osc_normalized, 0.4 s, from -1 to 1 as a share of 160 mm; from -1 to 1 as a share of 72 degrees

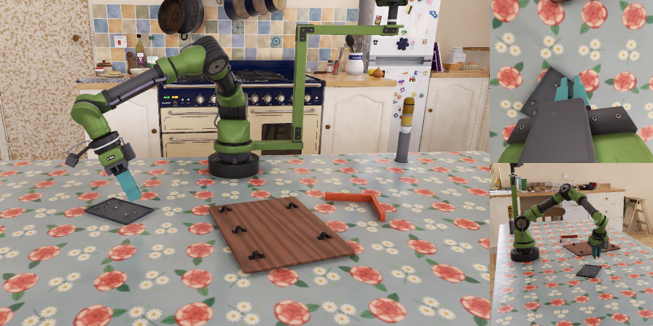R 357 -262 69, 3 39 -92, 98 18 11, 12. Camera 1259 -83 433, -95 9 -31, 9 100 1

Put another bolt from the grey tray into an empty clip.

[-0.086, -0.096, -0.099, 0.017, 0.072, -0.191, 0.74]
